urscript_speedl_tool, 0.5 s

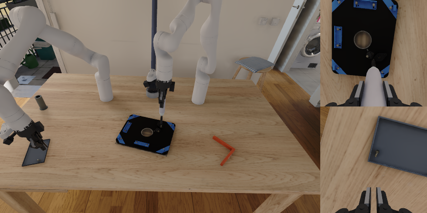R -525 689 513, 19 98 1, -48 8 87, 8. L 33 562 709, 0 100 0, 16 0 99, 30. Camera 783, 2 64 77, 100 -4 0

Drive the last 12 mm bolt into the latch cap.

speedl(in_tool([0.070, -0.004, 0.049, -0.08, 0.13, 0.56]), a=5) # right
rq_move(228) # right
speedl(in_tool([0.000, 0.000, 0.000, 0.00, 0.00, 0.00]), a=5) # left
rq_move(254) # left
